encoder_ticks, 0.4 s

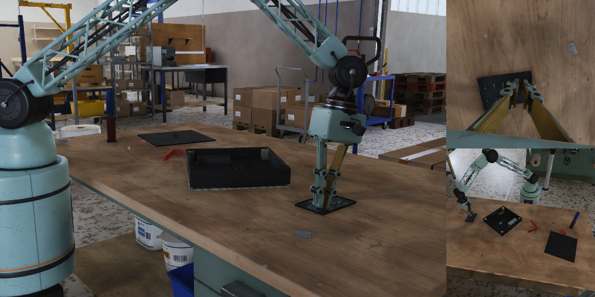R joints 46 50 83 -7 55 62, 600 -635 28, -17 4 -98, -95 24 18, 10. Torso joints 5. Base. Camera -322 -1336 419, 62 75 -22, 77 -64 0
2571,2622,2992,1972,2676,2758,10,5,0,0,2048

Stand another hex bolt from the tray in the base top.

2571,2627,2991,1974,2672,2756,10,5,0,0,2048
